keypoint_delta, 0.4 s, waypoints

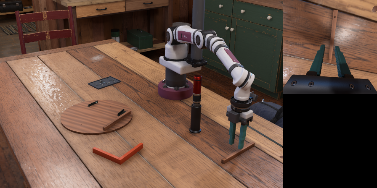R 322 700 1105, -1 100 0, 63 1 -78, 28. Camera 1509, -1 41 91, 100 2 0

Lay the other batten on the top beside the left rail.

R510501502502500500501500500
